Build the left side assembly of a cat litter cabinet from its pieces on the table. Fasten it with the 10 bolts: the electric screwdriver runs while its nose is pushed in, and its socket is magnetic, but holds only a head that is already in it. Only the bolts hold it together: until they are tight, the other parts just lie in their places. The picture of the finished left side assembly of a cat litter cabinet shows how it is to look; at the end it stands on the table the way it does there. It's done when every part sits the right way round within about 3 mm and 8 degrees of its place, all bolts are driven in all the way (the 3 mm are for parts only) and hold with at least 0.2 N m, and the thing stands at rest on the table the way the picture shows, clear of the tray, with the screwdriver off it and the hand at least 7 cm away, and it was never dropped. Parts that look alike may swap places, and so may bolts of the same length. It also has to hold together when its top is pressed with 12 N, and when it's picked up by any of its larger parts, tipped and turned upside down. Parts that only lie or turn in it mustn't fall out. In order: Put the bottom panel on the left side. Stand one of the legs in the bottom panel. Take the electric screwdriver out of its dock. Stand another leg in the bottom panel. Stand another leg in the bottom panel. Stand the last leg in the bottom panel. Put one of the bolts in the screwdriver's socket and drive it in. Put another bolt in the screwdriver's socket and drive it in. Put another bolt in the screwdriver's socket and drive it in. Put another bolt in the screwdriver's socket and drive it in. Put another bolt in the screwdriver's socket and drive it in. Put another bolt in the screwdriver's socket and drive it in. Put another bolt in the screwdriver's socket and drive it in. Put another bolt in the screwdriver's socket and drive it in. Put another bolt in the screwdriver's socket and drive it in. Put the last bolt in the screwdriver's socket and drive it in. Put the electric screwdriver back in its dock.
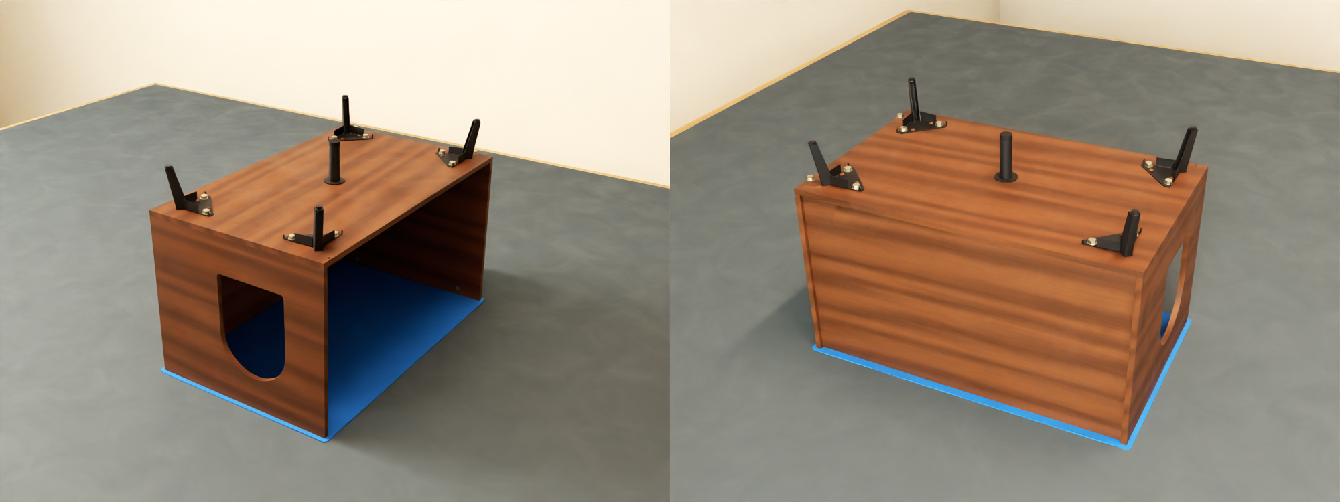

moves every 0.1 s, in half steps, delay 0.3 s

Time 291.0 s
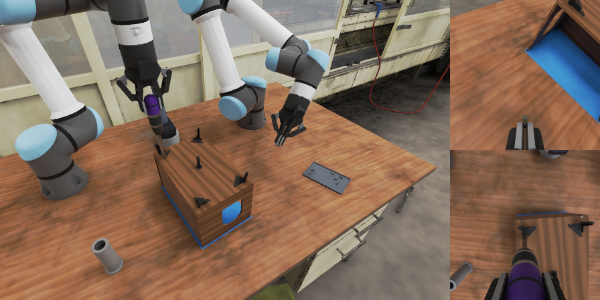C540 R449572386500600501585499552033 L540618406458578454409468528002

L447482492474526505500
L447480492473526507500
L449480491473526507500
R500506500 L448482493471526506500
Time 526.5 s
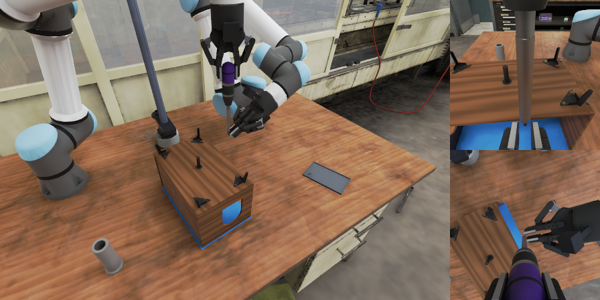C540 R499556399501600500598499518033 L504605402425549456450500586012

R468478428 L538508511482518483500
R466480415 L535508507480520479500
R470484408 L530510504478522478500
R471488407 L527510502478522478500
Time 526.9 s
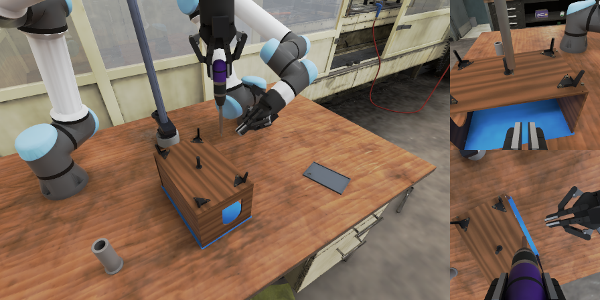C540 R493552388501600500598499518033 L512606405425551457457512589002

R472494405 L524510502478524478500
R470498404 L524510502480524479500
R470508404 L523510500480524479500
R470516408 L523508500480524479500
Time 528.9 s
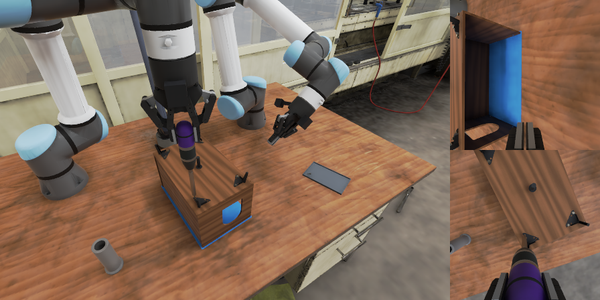C540 R478567345501600500598499518033 L538617405437573474564568537002

L522514499483530485500
L522514499484530484500
L523514500484530484500
L523514500483530485500
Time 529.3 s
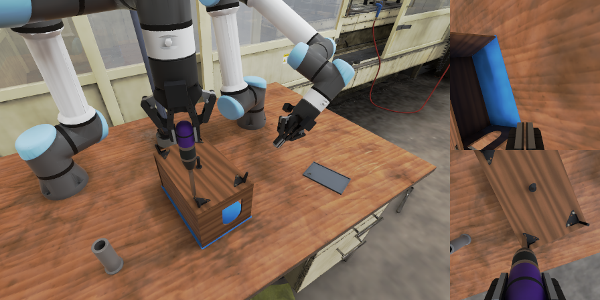C540 R478567345501600500598499518033 L543620405441577477577563512002

L523512500485530486500
L523514500486530485500
L523514500486532485500
L522514499485532486500
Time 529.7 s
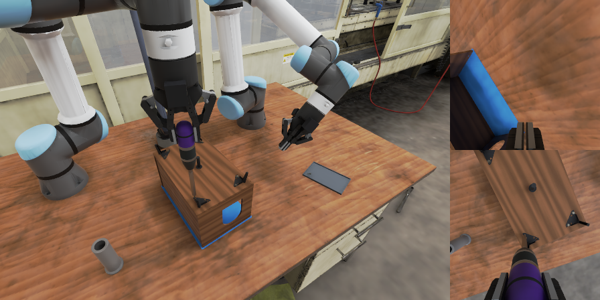C540 R478567345501600500598499518033 L548623405444581481583554487002

L522514499485532486500
L522516501486532487500
L523516500486532487500
L523516500486532487500
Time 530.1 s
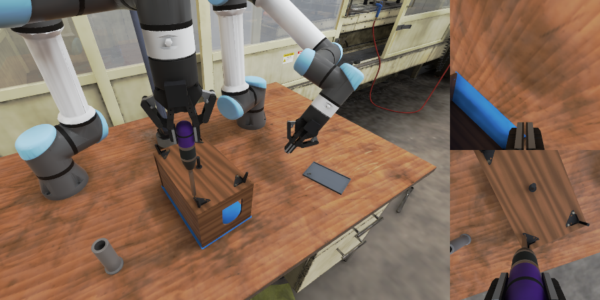C540 R478567345501600500598499518033 L553626405449584484581542460002

L523514500488534488500
L523516500488534488500
L523516500488532488500
L524516502488534488500
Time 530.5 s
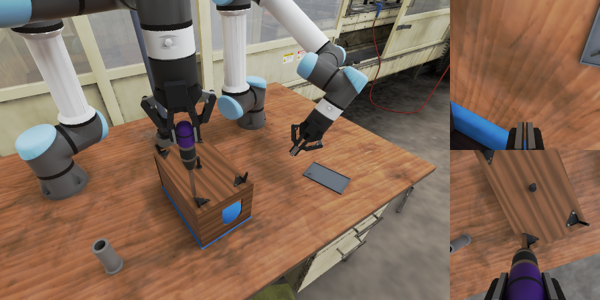C540 R478567345501600500598499518033 L558630405452587488571530437002

L522518501490534489500
L523518500490534489500
L523518500490534489500
L522520501489536491500
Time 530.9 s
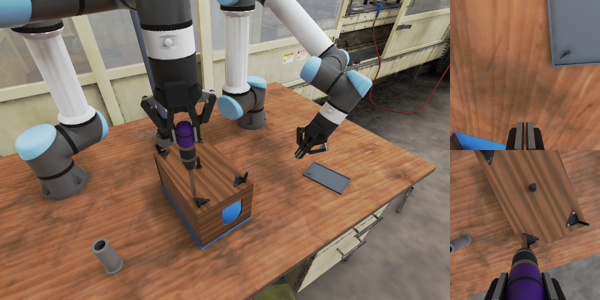C540 R478567345501600500598499518033 L563633405457590492555519418002

L522522501489536491500
L524524502492534490500
L525524501492534490500
L522528501491536492500
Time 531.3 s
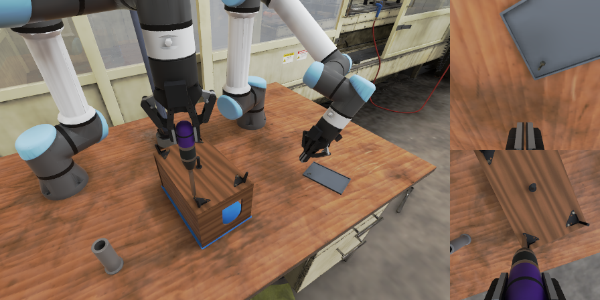C540 R478567345501600500598499518033 L569638405461592496531509405002

L520532502492532493500
L518534501494526494500
L512534500498518496500
L506532501499510497500
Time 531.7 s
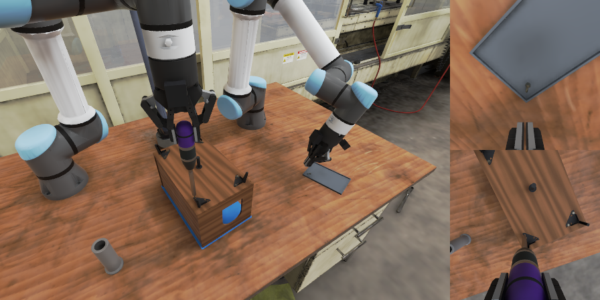C540 R478567345501600500598499518033 L574644405465594499506501400002

L502520501
hold
hold
hold
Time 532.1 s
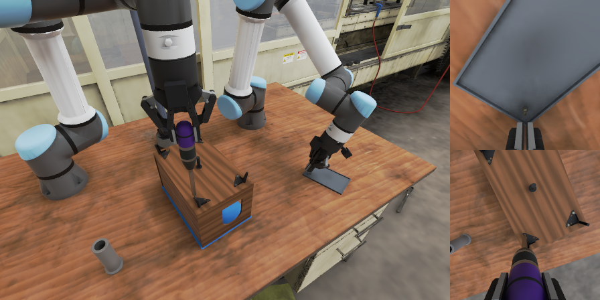C540 R478567345501600500598499518033 L575650406467594501497500400002

L500500500
hold
hold
hold
hold
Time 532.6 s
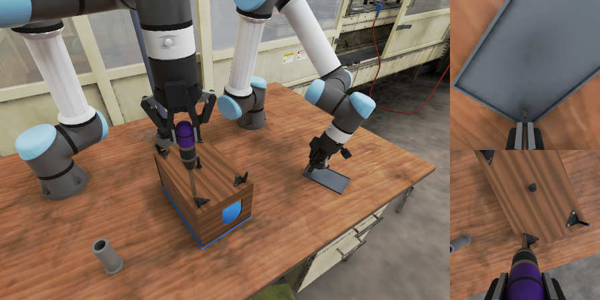C540 R478567345501600500598499518033 L575650406467594501497500400002

hold
hold
hold
hold
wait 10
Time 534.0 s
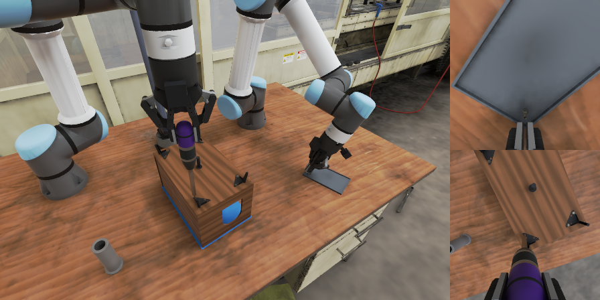C540 R478567345501600500598499518033 L575650406467594501497500400002

hold
hold
hold
hold
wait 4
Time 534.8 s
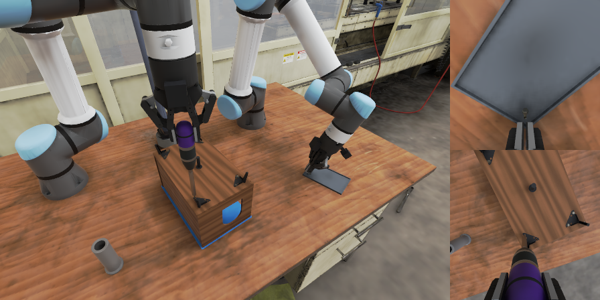C540 R478567345501600500598499518033 L575650406467594501497500400002

hold
hold
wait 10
R502504501 L500504500
R502508501 L500508500
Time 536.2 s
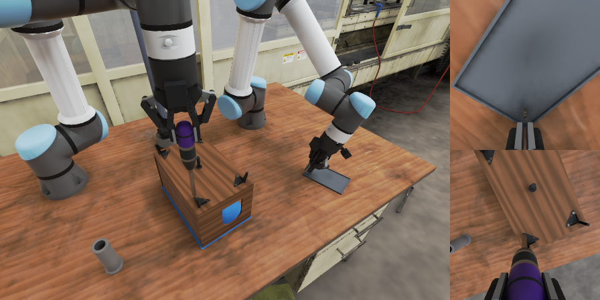C540 R478567345501600500598499518033 L575650406467594501497500400002

R502508501 L500510500
R500504500 L500508500
R500504500 L504506500
R500504500 L510502499
R500504500 L510500499
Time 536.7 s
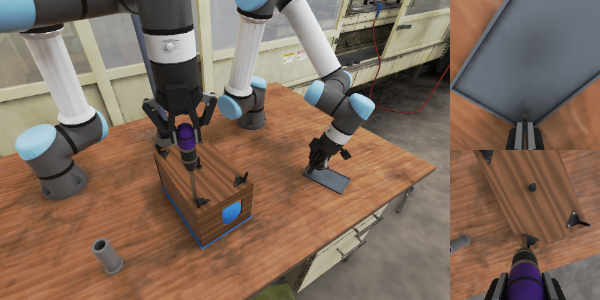C540 R478569345501600500598499518033 L575652406467594501497500400002

R500504500 L507500500
R500504500 L504500500
R500502500
R500500500
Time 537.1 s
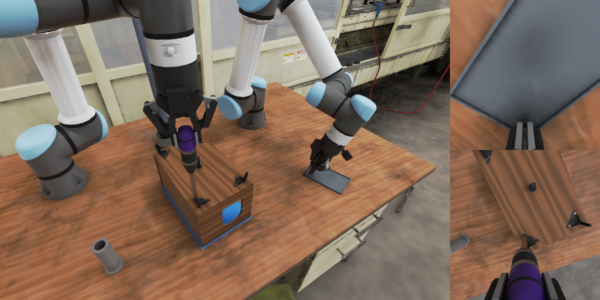C540 R478570345501600500598499518033 L577652405467594501498500400002

L500500500
hold
hold
hold
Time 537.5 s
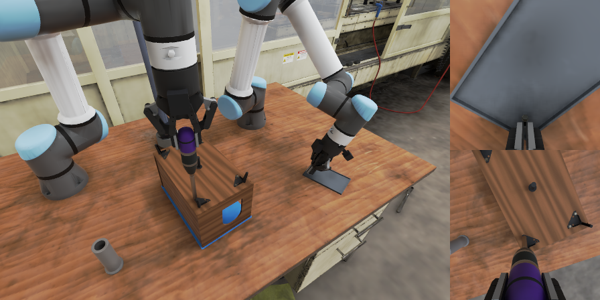C540 R478571345500600500598500518033 L577652405467594501497500400002

hold
hold
hold
hold
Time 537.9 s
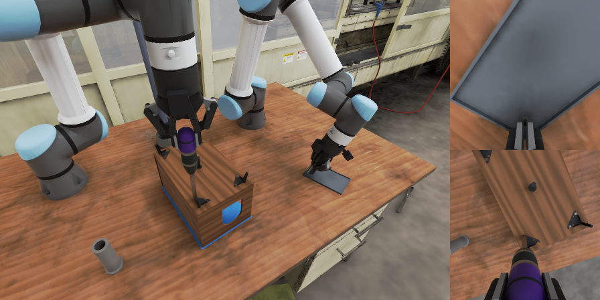C540 R478571345500600500598500518033 L577652405467594501497500400002

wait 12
R500500500 L500500500500500500507
R500504500
R500506500
R500510500
R500510500
L498502499
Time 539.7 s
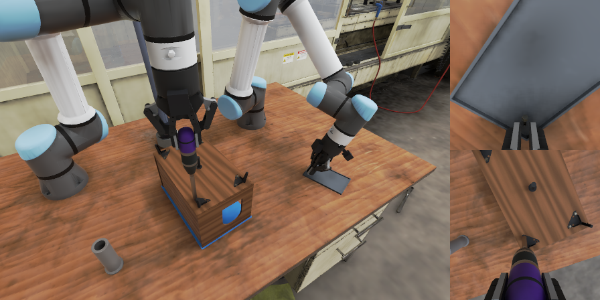C540 R478571345500600500598500518033 L577652405467594501497500400008

L497502501500502500500
L497502501
R500508500 L497502501500502500500
L497504501
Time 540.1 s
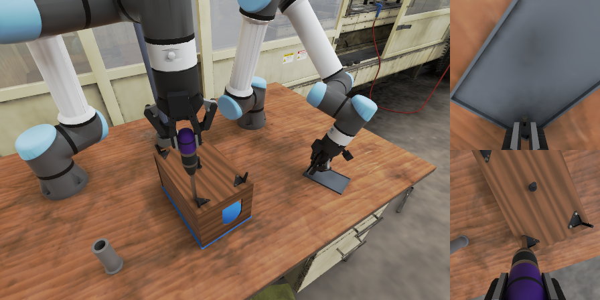C540 R478571345500600500598500518033 L577653405467594501497500400008

L498506499
hold
L500502500
hold
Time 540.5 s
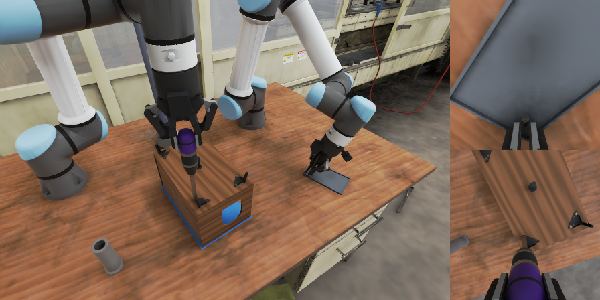C540 R478571345501600500598499518033 L577653406467594501496500400008

hold
hold
hold
hold
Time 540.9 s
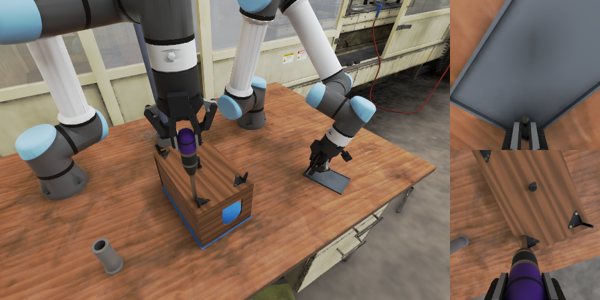C540 R478572345501600500598499518033 L577653406467594501496500400008

hold
hold
hold
hold
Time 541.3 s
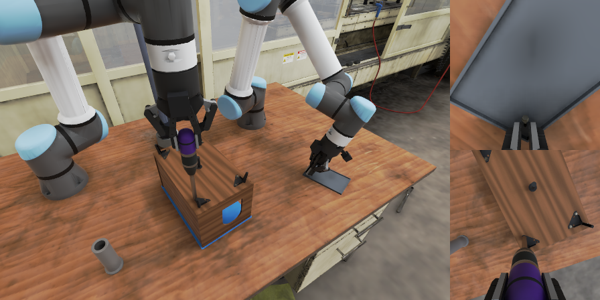C540 R478572345501600500598499518033 L577653406467594501496500400008

L500502500500500500495
L500504500
hold
L500502500
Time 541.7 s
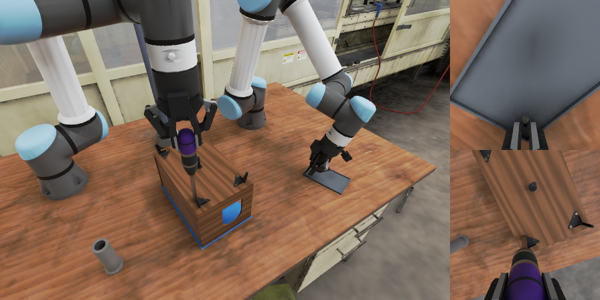C540 R478572345501600500598499518033 L577653406467594501496500400008

hold
hold
L500496500
L500486500
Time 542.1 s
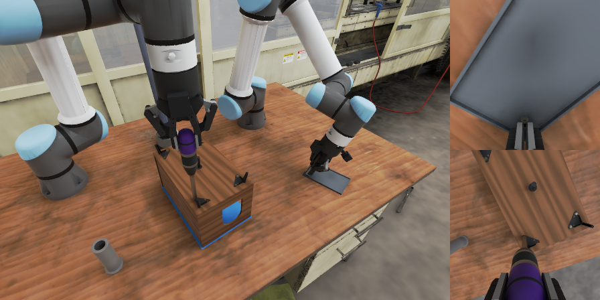C540 R478572345501600500598499518033 L577653405467594501496500400002

L500476500
L500474500
L500480500
hold
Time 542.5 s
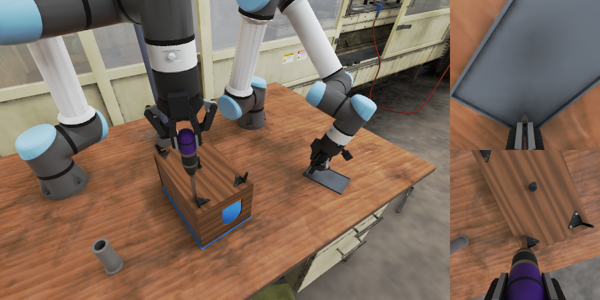C540 R478572345501600500598499518033 L577650405467595501496500400002

hold
hold
hold
hold
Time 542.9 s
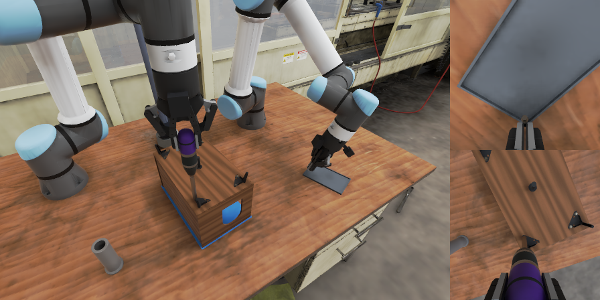C540 R478572345501600500598499518033 L577648406467594501496500400002

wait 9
L500498500
L497488501501498498500
L494474499503496499500
R500506500 L488466497508490498500
L480464498514484496500
L473464498519478495500
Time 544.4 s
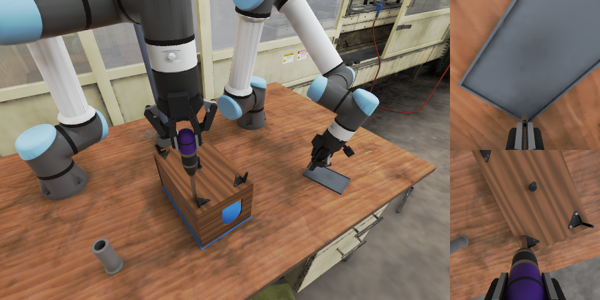C540 R478572345501600500598499518033 L576646406468595501497500400002

R500506500 L469466498524474495500
L467472497525472494500
L468474495525472494500
R500506500 L468476495524472495500
